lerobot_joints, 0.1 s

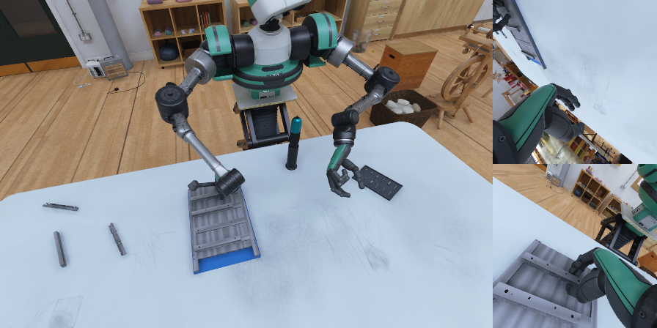R joints 88 41 -97 70 -76 111 35, 458 -295 27, -8 -12 -99, -100 5 7, 20, tips 16 30 124, 24 65 126, 6 65 125, -10 40 66, -22 39 60. L joints 68 42 -70 106 32 -55 -57, 625 103 119, 88 28 -38, -3 84 54, 31, tips 15 -24 124, 24 -70 126, 6 -70 126, -10 -40 66, -21 -40 59. Torso joints 208. Base. Camera 994 -287 694, -69 12 -71, 22 97 -5
{"right_j1.pos": 87.8, "right_j2.pos": 41.3, "right_j3.pos": -97.1, "right_j4.pos": 70.0, "right_j5.pos": -76.4, "right_j6.pos": 110.9, "right_j7.pos": 35.4, "right_grip.pos": 21, "right_thumb_x.pos": 15.5, "right_thumb_y.pos": 29.6, "right_thumb_z.pos": 124.0, "right_index_x.pos": 23.5, "right_index_y.pos": 64.9, "right_index_z.pos": 125.7, "right_middle_x.pos": 6.5, "right_middle_y.pos": 65.0, "right_middle_z.pos": 125.4, "right_ring_x.pos": -9.8, "right_ring_y.pos": 40.4, "right_ring_z.pos": 65.8, "right_little_x.pos": -21.5, "right_little_y.pos": 39.1, "right_little_z.pos": 59.5, "left_j1.pos": 68.1, "left_j2.pos": 42.3, "left_j3.pos": -69.9, "left_j4.pos": 106.0, "left_j5.pos": 32.2, "left_j6.pos": -54.8, "left_j7.pos": -57.4, "left_grip.pos": 33, "left_thumb_x.pos": 14.8, "left_thumb_y.pos": -23.7, "left_thumb_z.pos": 124.1, "left_index_x.pos": 24.0, "left_index_y.pos": -69.8, "left_index_z.pos": 125.6, "left_middle_x.pos": 6.4, "left_middle_y.pos": -70.0, "left_middle_z.pos": 125.6, "left_ring_x.pos": -10.3, "left_ring_y.pos": -40.0, "left_ring_z.pos": 65.9, "left_little_x.pos": -20.9, "left_little_y.pos": -39.5, "left_little_z.pos": 59.3, "t1.pos": 207.8, "forward.pos": 0.0, "left.pos": 0.0, "turn_left.pos": 0.0}

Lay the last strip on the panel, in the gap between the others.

{"right_j1.pos": 88.1, "right_j2.pos": 41.3, "right_j3.pos": -97.5, "right_j4.pos": 70.0, "right_j5.pos": -76.2, "right_j6.pos": 110.9, "right_j7.pos": 35.4, "right_grip.pos": 25, "right_thumb_x.pos": 14.6, "right_thumb_y.pos": 27.6, "right_thumb_z.pos": 125.0, "right_index_x.pos": 23.5, "right_index_y.pos": 65.9, "right_index_z.pos": 125.7, "right_middle_x.pos": 6.5, "right_middle_y.pos": 66.0, "right_middle_z.pos": 125.4, "right_ring_x.pos": -9.8, "right_ring_y.pos": 40.4, "right_ring_z.pos": 65.9, "right_little_x.pos": -21.5, "right_little_y.pos": 39.2, "right_little_z.pos": 59.0, "left_j1.pos": 68.1, "left_j2.pos": 42.3, "left_j3.pos": -69.3, "left_j4.pos": 106.3, "left_j5.pos": 32.6, "left_j6.pos": -56.0, "left_j7.pos": -56.2, "left_grip.pos": 32, "left_thumb_x.pos": 14.9, "left_thumb_y.pos": -24.0, "left_thumb_z.pos": 124.6, "left_index_x.pos": 24.0, "left_index_y.pos": -69.4, "left_index_z.pos": 125.6, "left_middle_x.pos": 6.4, "left_middle_y.pos": -69.3, "left_middle_z.pos": 125.5, "left_ring_x.pos": -10.3, "left_ring_y.pos": -40.2, "left_ring_z.pos": 65.4, "left_little_x.pos": -21.4, "left_little_y.pos": -39.5, "left_little_z.pos": 58.6, "t1.pos": 208.1, "forward.pos": 0.0, "left.pos": 0.0, "turn_left.pos": 0.0}
